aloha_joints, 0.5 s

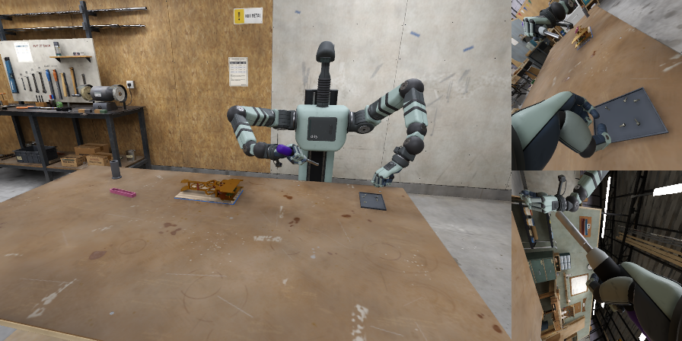R joints 110 47 42 96 -41 -8 -111, 615 -106 202, 74 51 -44, -4 69 73, 0, tips 30 55 85, 17 30 59, 5 30 59, -8 26 56. L joints 138 28 4 98 -11 -43 -78, 480 226 74, -15 5 -99, -30 95 9, 5, tips 15 -26 91, 15 -52 92, 5 -37 62, -9 -34 56. Torso joints 599. Base. Camera 1588 -126 526, -93 -14 -34, -15 99 0
[2.417, 0.493, 0.074, 1.716, -0.195, -0.744, -1.357, 0.07, 0.015, -0.026, 0.091, 0.015, -0.052, 0.092, 0.005, -0.037, 0.062, -0.009, -0.034, 0.056, 1.926, 0.825, 0.733, 1.669, -0.708, -0.139, -1.931, 0.00, 0.030, 0.055, 0.085, 0.017, 0.030, 0.059, 0.005, 0.030, 0.059, -0.008, 0.026, 0.056, 0.599, 0.000, 0.000, 0.000]

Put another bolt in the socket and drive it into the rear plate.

[2.224, 0.331, 0.072, 1.460, -0.385, -1.206, -1.721, 0.07, 0.015, -0.027, 0.090, 0.015, -0.053, 0.092, 0.005, -0.037, 0.062, -0.009, -0.034, 0.056, 1.933, 0.827, 0.731, 1.673, -0.702, -0.139, -1.929, 0.00, 0.028, 0.061, 0.082, 0.017, 0.038, 0.046, 0.005, 0.036, 0.044, -0.008, 0.034, 0.039, 0.599, 0.000, 0.000, 0.000]
